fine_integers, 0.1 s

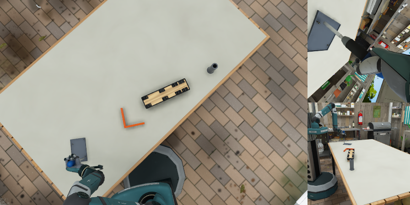R 390 397 188, 93 26 -26, -32 92 -23, 0, tips 36 63 103, 19 35 71, 5 36 69. Base. Camera 432 -86 1386, 11 -3 -99, -22 -98 1
38961,39661,18754,-4621,17763,222,0,3572,6273,10252,1948,3505,7102,527,3613,6905,0,0,0

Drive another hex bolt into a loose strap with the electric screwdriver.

39691,38935,18022,-4510,17806,53,0,3416,6503,10132,2170,4500,5797,628,4511,5401,2,0,-5
